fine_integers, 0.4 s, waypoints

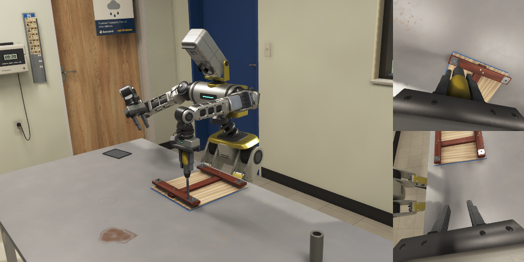R 379 -221 963, 1 57 -82, 100 -1 0, 40. L 594 318 939, 1 -1 -100, 0 -100 1, 34. Base. Camera 1623 1410 1529, -68 -68 -29, -70 72 -5
37903,-22072,96304,-18811,-18722,-5920,3963,59387,31769,93923,31315,15,217,3410,0,0,0

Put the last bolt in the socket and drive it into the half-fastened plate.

37941,-22048,96290,-18802,-18719,-5917,3963,59412,31846,93583,31364,6,217,2,-1,1,0
